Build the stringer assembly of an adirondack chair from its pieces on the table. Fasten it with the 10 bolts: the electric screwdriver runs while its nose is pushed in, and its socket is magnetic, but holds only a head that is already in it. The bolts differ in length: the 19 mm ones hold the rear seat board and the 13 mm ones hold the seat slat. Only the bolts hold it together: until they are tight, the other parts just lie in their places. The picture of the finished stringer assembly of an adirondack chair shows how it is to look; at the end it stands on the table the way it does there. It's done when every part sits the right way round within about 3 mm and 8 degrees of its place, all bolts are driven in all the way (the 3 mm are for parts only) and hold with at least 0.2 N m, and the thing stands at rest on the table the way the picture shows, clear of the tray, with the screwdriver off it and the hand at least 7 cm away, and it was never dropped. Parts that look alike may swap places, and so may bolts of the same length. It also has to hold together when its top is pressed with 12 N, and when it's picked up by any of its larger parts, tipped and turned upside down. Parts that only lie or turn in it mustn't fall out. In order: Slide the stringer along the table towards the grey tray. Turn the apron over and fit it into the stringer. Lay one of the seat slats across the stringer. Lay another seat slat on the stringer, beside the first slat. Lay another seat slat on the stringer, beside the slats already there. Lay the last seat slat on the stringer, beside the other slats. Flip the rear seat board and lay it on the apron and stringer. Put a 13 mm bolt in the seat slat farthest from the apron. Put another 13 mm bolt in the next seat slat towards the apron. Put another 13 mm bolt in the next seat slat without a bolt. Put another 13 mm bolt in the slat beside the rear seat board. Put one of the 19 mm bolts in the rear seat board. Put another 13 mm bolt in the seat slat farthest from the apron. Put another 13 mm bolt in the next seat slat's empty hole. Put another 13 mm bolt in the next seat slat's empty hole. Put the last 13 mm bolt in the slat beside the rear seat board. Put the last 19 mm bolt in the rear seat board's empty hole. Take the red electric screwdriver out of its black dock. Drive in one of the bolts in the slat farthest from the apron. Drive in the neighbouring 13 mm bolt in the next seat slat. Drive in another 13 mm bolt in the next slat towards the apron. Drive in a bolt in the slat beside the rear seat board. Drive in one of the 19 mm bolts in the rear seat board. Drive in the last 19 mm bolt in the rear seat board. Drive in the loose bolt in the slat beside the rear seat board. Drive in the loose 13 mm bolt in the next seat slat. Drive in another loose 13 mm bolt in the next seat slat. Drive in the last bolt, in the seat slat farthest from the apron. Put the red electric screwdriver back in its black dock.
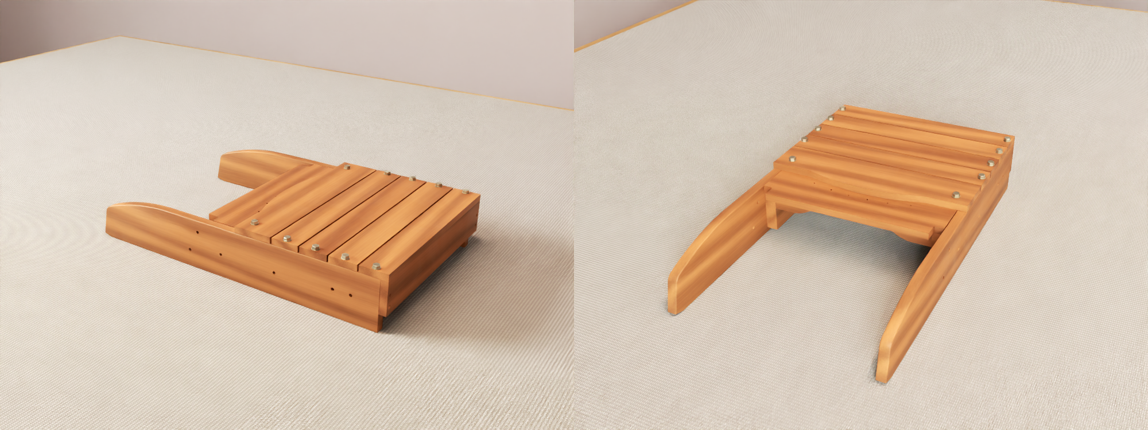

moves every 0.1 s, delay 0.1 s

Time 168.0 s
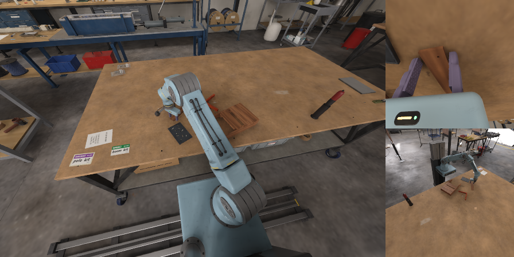C553 R460667405500600500417500556049e491568347

R501499500
hold
hold
hold
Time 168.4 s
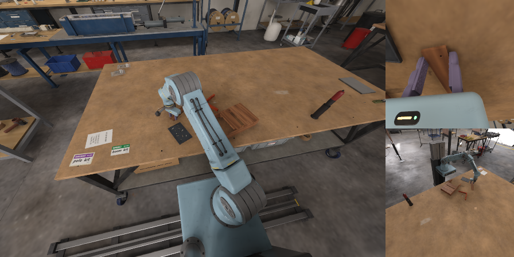C553 R461667405500600500417500556037e492567347

R500500500500500500490
hold
hold
hold
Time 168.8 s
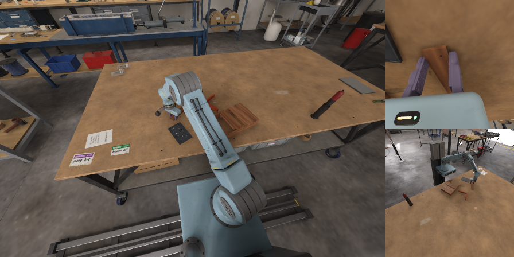C553 R461667405500600500417500556037e492567347

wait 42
R501497500
R504486499500499500500
R512477497500496500500
R530478492499492500500
R544484488499488499500
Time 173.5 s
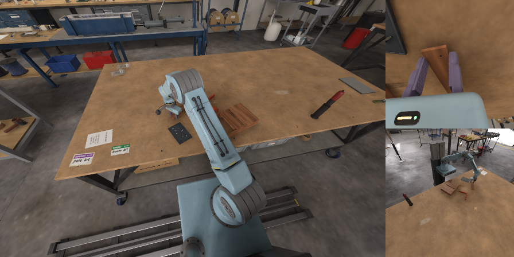C553 R462663404500600500416500555037e494563345

R550487486499486499500
R549489484499486498500e534474493
R549491485499486498500
R551491485500485498500
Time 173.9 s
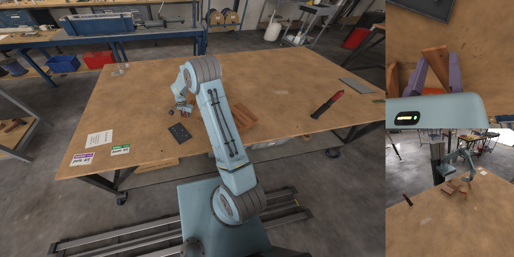C553 R483655398501600499407502536037e508550343

R551490485500486499500
R551490485499486499500
R551491486499486498500
R550492486500486498500
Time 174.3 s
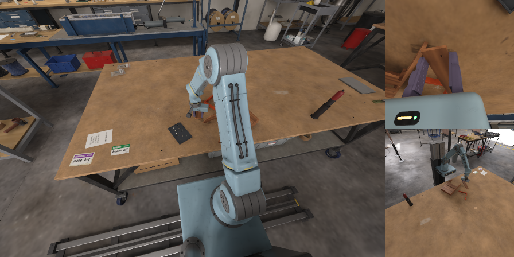C553 R506651392503600499401503515037e522541339

R549492487500486498500
R550492487500485499500
R550494487500485499500
R550494486500486498500
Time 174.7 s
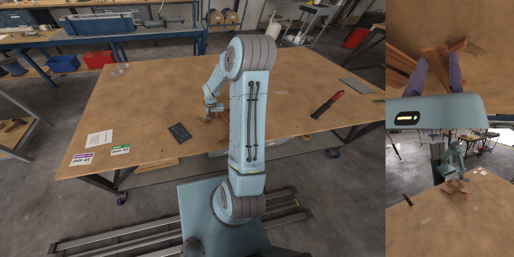C553 R525648387506600500400506496037e535535333

R550494486500486498500
R550495485500486499500
R550496486501486499500
R549498487501486498500
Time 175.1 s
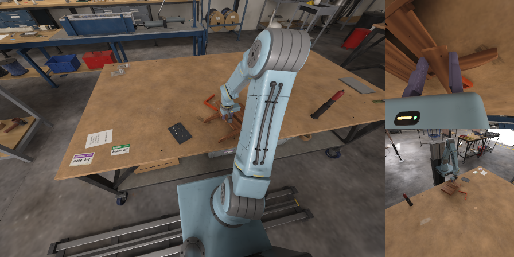C553 R549645380507600502404507472037e547531327

R545501488501487498500
R536506490500489499500
R520513494
R506515499
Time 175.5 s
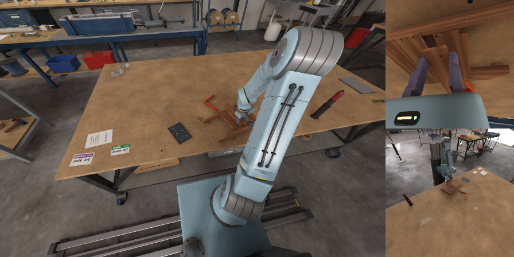C553 R568646375508600504412510454037e558530323

R500508501
R500502500
hold
hold
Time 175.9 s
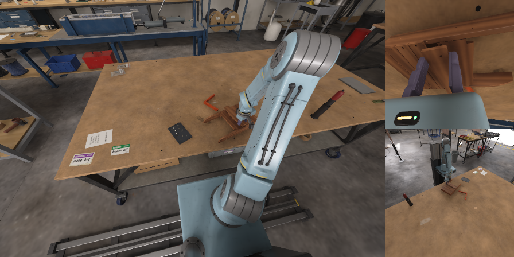C553 R570650375509600504412510453037e560532326

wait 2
R501502501501499500500
R502507501
R502510500501500499500
R502508500
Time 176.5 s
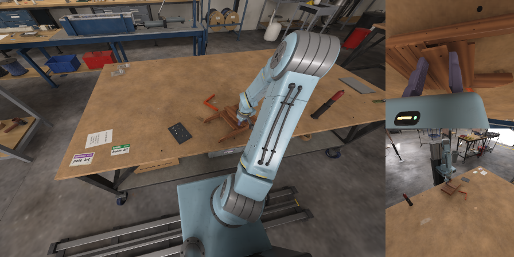C553 R571651375509599505413510452037e560533327

R501505501
R500503501
R500502500
R500502499
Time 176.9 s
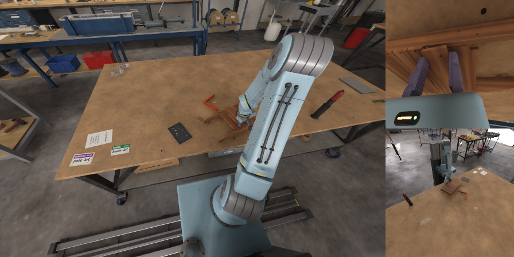C553 R571654375510599506413511452037e560534329

R500502499
R500501500
hold
hold
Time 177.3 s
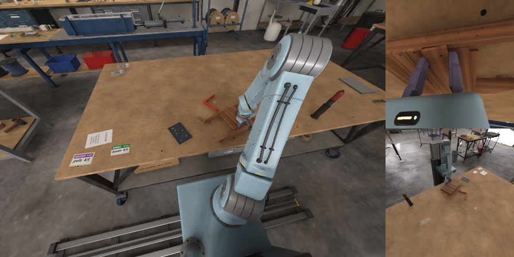C553 R571654375510599506413511452037e560535329

hold
hold
R500500500500500500514
R500501500500500500508
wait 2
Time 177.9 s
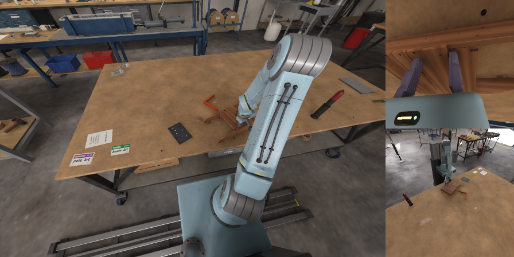C553 R571655375510599506413511453045e560535329

R500500500
R499497499
R497493498500500500503
R500487500500500501500
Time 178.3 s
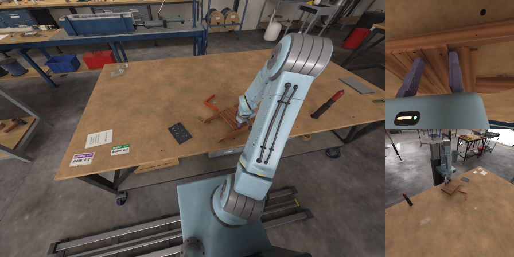C553 R571654375510599506413511453045e559534329

R507483505499500503500
R514482510497500505500
R518482514496500506500
R517485514497500505500
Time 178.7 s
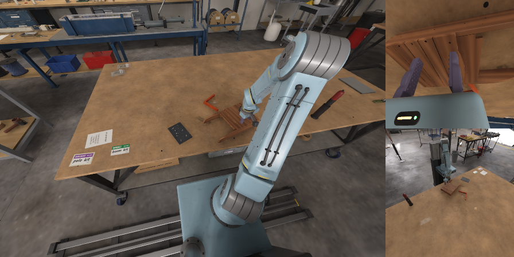C553 R575647378505600503412506452048e563533325

R514489511498500504500
R508494506
hold
hold
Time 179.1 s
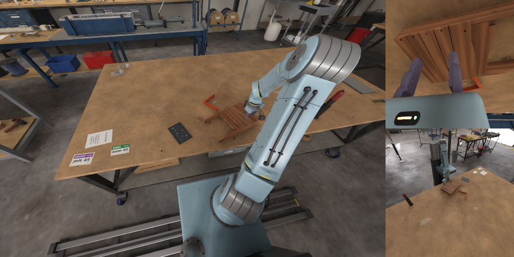C553 R580642381500600500412500452048e569534324

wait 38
R499500500499500500463
R490501497498504500500
R478502493497509499500
R465503489495513498500
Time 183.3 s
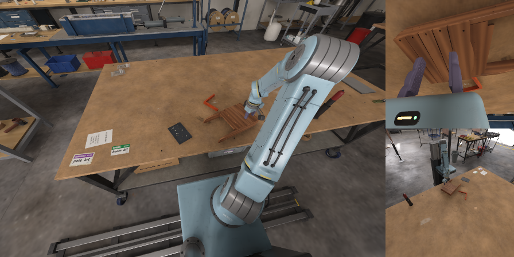C553 R578643381500600499411499454035e568534324

R455504487494516497500
R451503487493517497500
R451502486493517498500
R452503485492518499500e478500505
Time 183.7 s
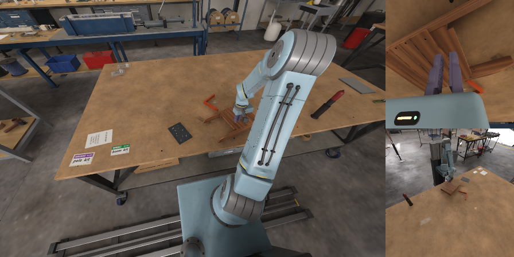C553 R560644376503600491403500475011e556532327

R453502486492518500500
R453501485493518500500
R452502485493518500500
R453503485492517501500
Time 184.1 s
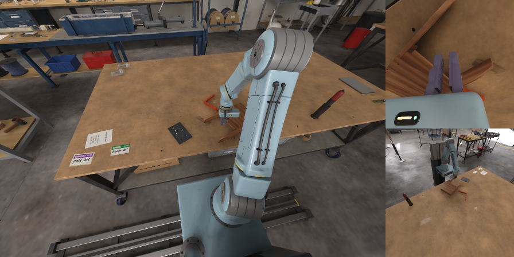C553 R539645369500598479400500503011e546532328

R453504486492517502500
R452503486493518503500
R451502486493518503500
R452502486493517503500
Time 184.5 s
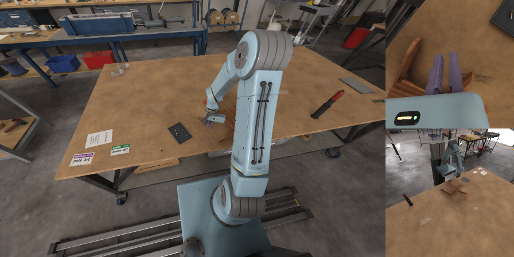C553 R519646363491595470404500529011e538533330

R453502486494516503500
R464502489496513503500
R475502493497509502500
R487501497498505502500
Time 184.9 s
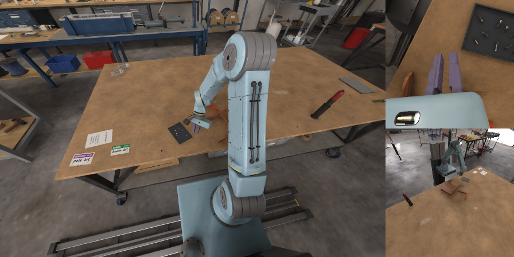C553 R500647357480591465414500551011e531534332

hold
R500500500
hold
hold
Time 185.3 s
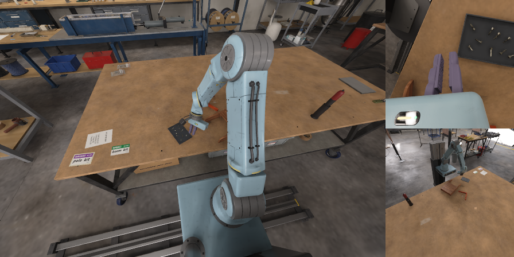C553 R496647356477590464416500555011e530534332

hold
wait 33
R494501503503504498500
R486504506507511495500
R479506508510517491500
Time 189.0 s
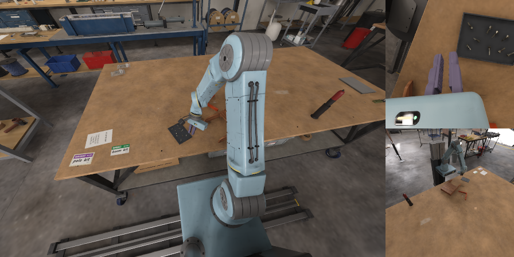C553 R494648357477592468419500558011e529534332

R476508511512520488500
R475509512512521487500
R476508511510520487500e459503487
R478507510509520487500e461506488
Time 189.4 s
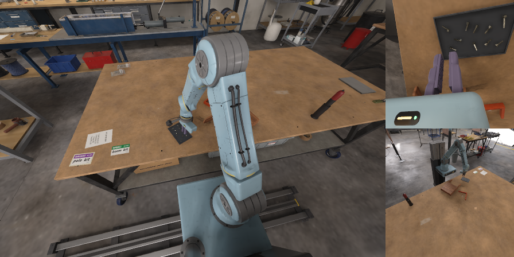C553 R484651361488599490440501580011e515533326

R480509509508519487500
R481510507507517488500
R487513505504511492500
R495516503502505496500
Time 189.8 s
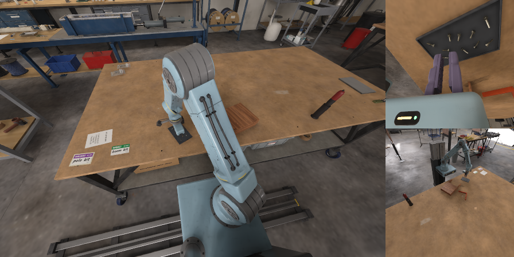C553 R476655365505600502462500593011e496537321

R501512502
R500505500
hold
hold
hold
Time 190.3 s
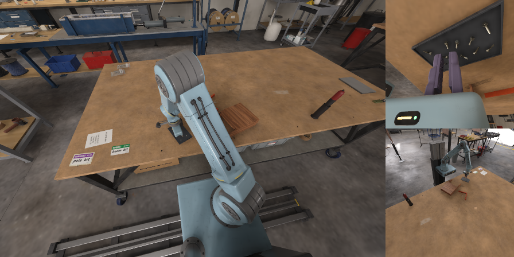C553 R475659365507600502465500594011e491541322

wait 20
R499502498499501501500
R496508494495503503500
R494512492492504504500
R495511495494503503500
R498507498
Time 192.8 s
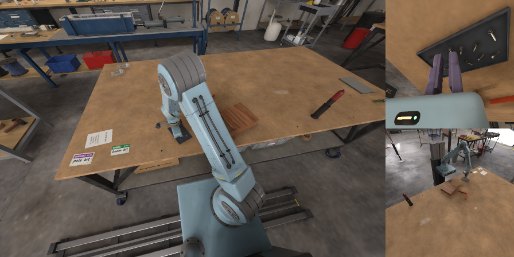C553 R474662363503600496468505595011e492543325

R500506499
R501505499499500500500
R503503499
R504503498
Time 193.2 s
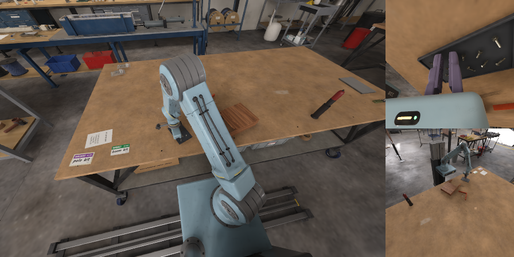C552 R473664363502600493469507595011e492544327

R505503497
R505503497
R505503497
R505503498
